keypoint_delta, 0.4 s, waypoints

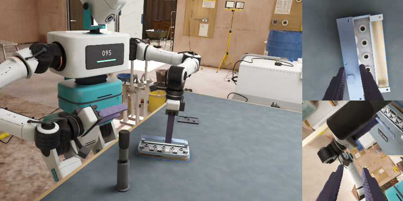R -87 330 831, 65 -2 76, -53 71 47, 39. L 100 482 952, -4 100 -5, 12 5 99, 30. Base. Camera 566, 2 33 95, 100 -6 0

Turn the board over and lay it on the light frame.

R500500500 L499525496508498505509502514
